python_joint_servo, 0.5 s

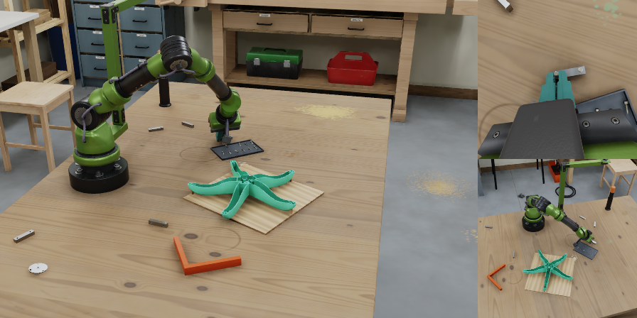R joints 3 52 50 108 -9 36 -97, 268 348 20, -30 52 -80, 86 50 0, 6. Camera 788 -1380 809, -23 87 -44, 97 25 -1
arm.servo_j([0.053, 0.909, 0.865, 1.886, -0.155, 0.623, -1.702])
arm.gripper.move(0.006)

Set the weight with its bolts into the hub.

arm.servo_j([0.064, 0.918, 0.883, 1.886, -0.188, 0.624, -1.675])
arm.gripper.move(0.021)
